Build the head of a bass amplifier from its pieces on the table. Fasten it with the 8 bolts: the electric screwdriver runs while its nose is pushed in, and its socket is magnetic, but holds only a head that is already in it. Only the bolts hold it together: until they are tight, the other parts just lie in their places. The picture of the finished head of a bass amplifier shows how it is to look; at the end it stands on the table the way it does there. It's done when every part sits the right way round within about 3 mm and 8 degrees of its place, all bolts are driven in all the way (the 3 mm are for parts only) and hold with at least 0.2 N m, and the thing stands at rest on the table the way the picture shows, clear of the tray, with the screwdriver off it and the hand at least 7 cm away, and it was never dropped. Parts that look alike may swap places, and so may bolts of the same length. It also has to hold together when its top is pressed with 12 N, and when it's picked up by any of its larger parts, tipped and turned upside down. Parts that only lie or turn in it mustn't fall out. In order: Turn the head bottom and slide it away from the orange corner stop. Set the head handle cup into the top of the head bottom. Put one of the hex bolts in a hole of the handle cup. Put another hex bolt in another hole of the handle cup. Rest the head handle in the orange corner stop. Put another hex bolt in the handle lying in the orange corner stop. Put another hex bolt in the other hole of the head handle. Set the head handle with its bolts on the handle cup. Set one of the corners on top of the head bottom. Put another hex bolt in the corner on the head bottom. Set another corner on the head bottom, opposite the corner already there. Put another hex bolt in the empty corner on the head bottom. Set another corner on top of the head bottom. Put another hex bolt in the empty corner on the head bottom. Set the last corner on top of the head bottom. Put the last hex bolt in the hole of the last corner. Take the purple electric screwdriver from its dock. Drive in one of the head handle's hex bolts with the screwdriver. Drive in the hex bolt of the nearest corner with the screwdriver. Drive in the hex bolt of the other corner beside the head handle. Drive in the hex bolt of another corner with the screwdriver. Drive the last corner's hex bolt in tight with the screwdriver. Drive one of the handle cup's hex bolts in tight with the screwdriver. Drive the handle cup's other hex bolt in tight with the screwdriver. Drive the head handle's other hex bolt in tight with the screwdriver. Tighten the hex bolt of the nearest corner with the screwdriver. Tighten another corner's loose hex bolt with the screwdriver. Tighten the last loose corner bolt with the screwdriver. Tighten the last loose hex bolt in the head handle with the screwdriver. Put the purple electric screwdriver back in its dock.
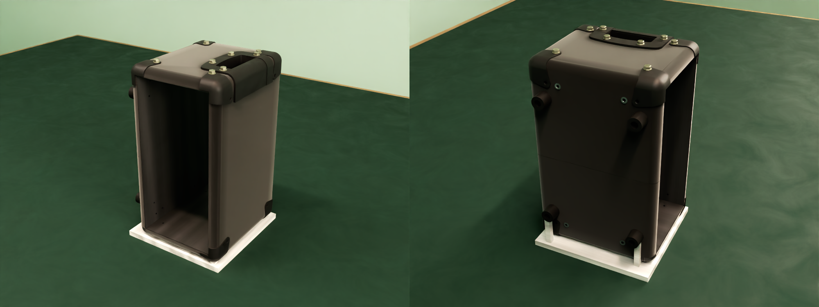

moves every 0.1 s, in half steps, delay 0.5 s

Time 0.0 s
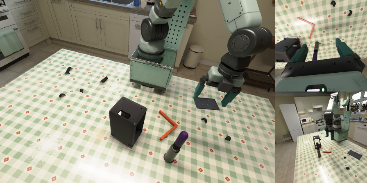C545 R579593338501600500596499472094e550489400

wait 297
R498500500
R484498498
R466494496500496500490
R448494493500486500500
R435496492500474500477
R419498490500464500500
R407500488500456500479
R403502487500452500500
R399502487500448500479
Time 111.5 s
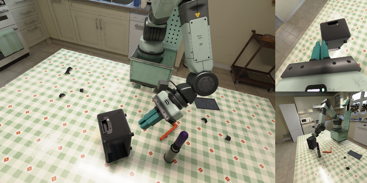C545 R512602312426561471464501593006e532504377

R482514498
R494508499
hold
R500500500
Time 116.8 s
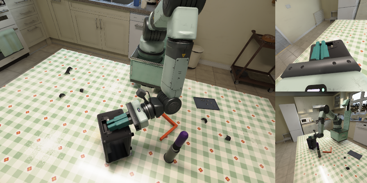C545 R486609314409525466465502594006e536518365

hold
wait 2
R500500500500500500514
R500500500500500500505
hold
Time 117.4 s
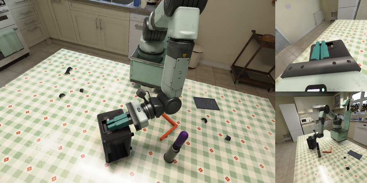C545 R486609314409525466465502594006e537518365

hold
hold
hold
hold
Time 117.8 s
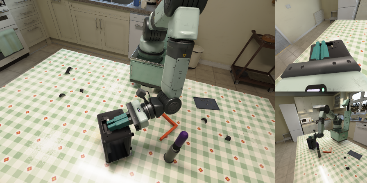C545 R486609314409525466465502594007e537518365

hold
hold
hold
hold
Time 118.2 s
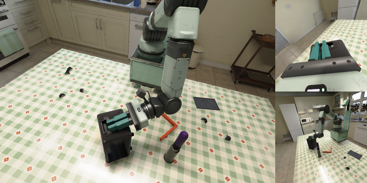C545 R486609314409525466465502594011e537518365

hold
hold
hold
hold
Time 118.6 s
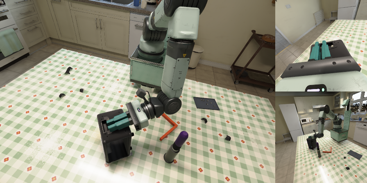C545 R486609314409525466465502594011e537518365

hold
hold
hold
hold
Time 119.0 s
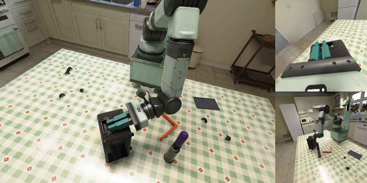C545 R486609314409525466465502594011e537518365

hold
hold
hold
hold
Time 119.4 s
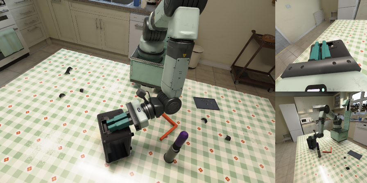C545 R486609314409525466465502594011e537518365

hold
hold
hold
hold
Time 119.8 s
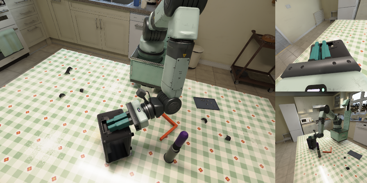C545 R486609314409525466465502594011e537518365

hold
hold
hold
hold
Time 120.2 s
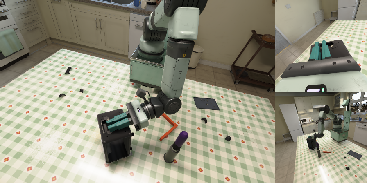C545 R486609314409525466465502594011e537518365

hold
hold
hold
hold
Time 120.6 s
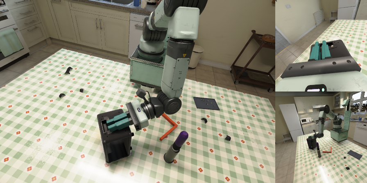C545 R486609314409525466465502594011e537518365

hold
hold
hold
hold
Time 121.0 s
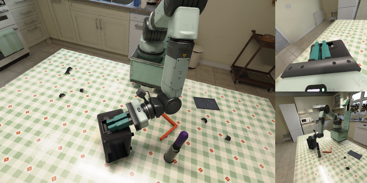C545 R486609314409525466465502594011e537518365

hold
hold
hold
hold
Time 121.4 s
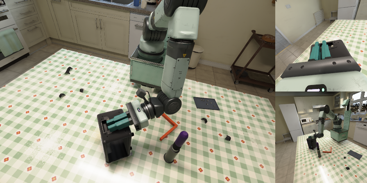C545 R486609314409525466465502594011e537518365

hold
hold
hold
hold
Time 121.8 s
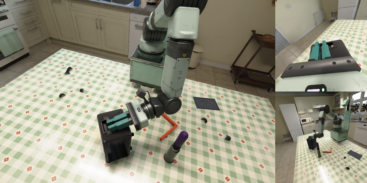C545 R486609314409525466465502594011e537518365

hold
hold
hold
hold
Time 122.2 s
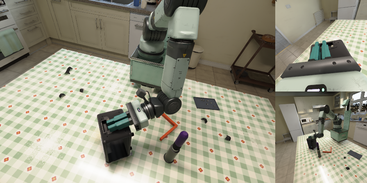C545 R486609314409525466465502594011e537518365

hold
hold
hold
hold
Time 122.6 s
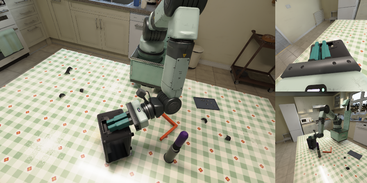C545 R486609314409525466465502594011e537518365

hold
hold
hold
hold
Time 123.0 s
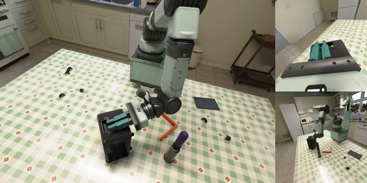C545 R486609314409525466465502594011e537518365

hold
hold
hold
hold
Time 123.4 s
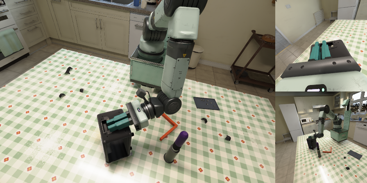C545 R486609314409525466465502594011e537518365

hold
hold
hold
hold
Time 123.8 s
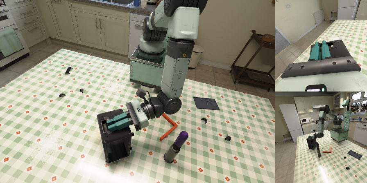C545 R486609314409525466465502594011e537518365

R502496500
R506484501
R507472507
R494464517500502498500
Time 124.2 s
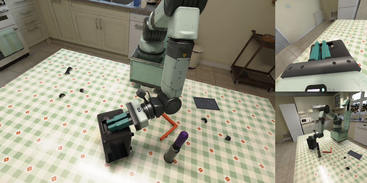C545 R486609314409525466465502594011e537518365

R476468529499508494508
R454478544496520487500
R438492557491532479518
R427500567487540474500
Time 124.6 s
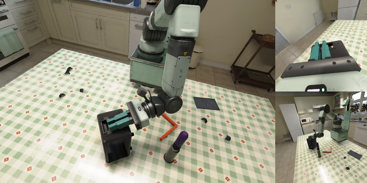C545 R487607314409525466465502594011e537517366

R422508575485544472509
R421514579483546472500
R423518581482548471510
R427520583479548473500
